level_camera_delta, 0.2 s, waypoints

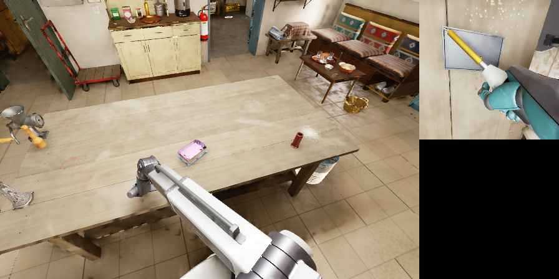R -380 861 471, -85 50 13, 44 83 -34, 0, tips 37 65 102, 19 31 75, 6 29 74, -8 25 72, -21 28 72. Base. Camera 904, 0 73 68, 100 0 0

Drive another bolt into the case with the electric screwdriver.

R502505496496494489500t498510494i501499478m500501490r500502481l503500474
